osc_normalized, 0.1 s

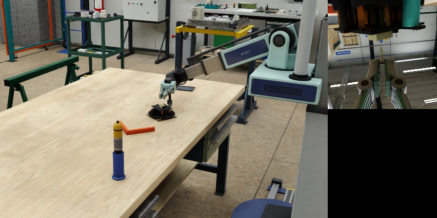R 583 126 864, -16 98 -12, -99 -16 2, 6. Base. Camera -200 1900 1488, 38 -86 -34, -91 -41 2

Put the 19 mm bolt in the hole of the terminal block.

[-0.001, 0.000, -0.014, 0.000, 0.000, 0.000, 1.00, 0.000, 0.000, 0.000]
